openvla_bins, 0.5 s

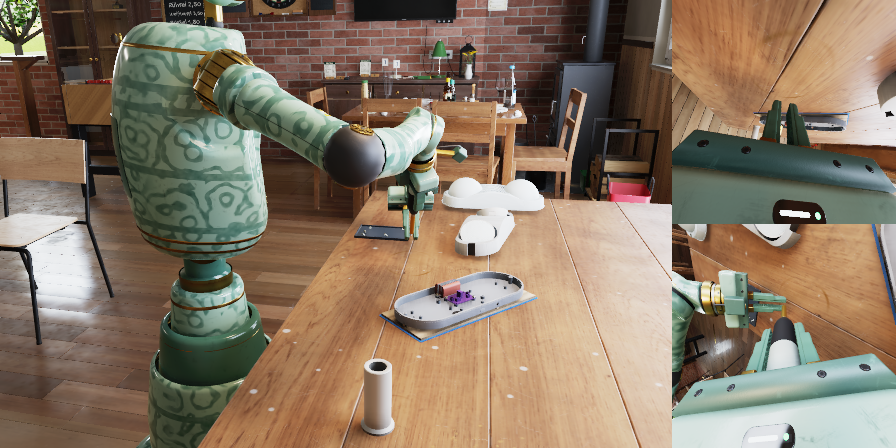R 174 -55 1267, 5 59 81, 31 76 -57, 30. L 183 25 1393, -3 92 -39, 100 0 -6, 10. Base. Camera 542, -2 -95 -32

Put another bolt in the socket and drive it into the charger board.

139 126 86 98 108 116 0 123 114 146 140 126 128 23 128 128 128
